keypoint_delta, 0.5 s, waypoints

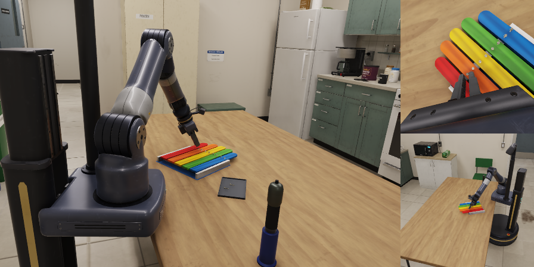R 1 461 1310, 41 90 15, 31 2 -95, 11. Base. Camera 522, 1 30 95, 100 -4 0

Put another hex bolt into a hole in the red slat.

R552470450421520496451520504 B500500500
